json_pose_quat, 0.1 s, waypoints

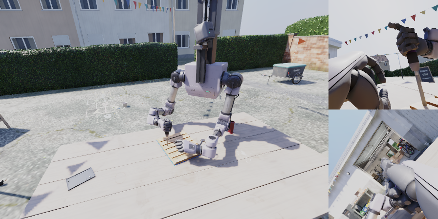R 368 -69 216, -44 90 5, 90 43 8, 0, tips 55 99 78, 21 35 63, 5 31 58, -11 29 54, -27 36 67. L 444 -25 84, 7 -87 -49, -51 39 -77, 3, tips 16 -34 108, 22 -59 109, 5 -44 74, -11 -40 66, -27 -38 59. Base. Camera 1167 379 734, -76 -51 -41, -54 84 -5
{"right": {"position": [0.368, -0.069, 0.216], "rotation": [0.598, -0.341, -0.599, -0.409], "gripper": 0.000, "thumb": [0.055, 0.099, 0.078], "index": [0.021, 0.035, 0.063], "middle": [0.005, 0.031, 0.058], "ring": [-0.011, 0.029, 0.054], "little": [-0.027, 0.036, 0.067]}, "left": {"position": [0.444, -0.025, 0.084], "rotation": [0.107, 0.247, -0.826, 0.495], "gripper": 0.003, "thumb": [0.016, -0.034, 0.108], "index": [0.022, -0.059, 0.109], "middle": [0.005, -0.044, 0.074], "ring": [-0.011, -0.040, 0.066], "little": [-0.027, -0.038, 0.059]}, "base": [0.000, 0.000, 0.000]}

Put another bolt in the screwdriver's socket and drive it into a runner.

{"right": {"position": [0.369, -0.069, 0.223], "rotation": [0.600, -0.341, -0.596, -0.410], "thumb": [0.055, 0.100, 0.078], "index": [0.021, 0.037, 0.061], "middle": [0.005, 0.036, 0.056], "ring": [-0.011, 0.031, 0.051], "little": [-0.027, 0.037, 0.065]}, "left": {"position": [0.443, -0.025, 0.083], "rotation": [0.109, 0.246, -0.826, 0.495], "little": [-0.027, -0.038, 0.058]}}
